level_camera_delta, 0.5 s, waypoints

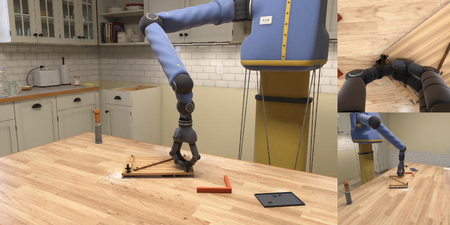R 70 482 1280, 0 100 0, -78 0 63, 0, tips 0 -10 159, 15 5 160, -15 8 161. Base. Camera 523, 0 19 98, 100 0 0

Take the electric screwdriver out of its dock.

R500500500500500499512t500492500i500511500m500509500 B500500501
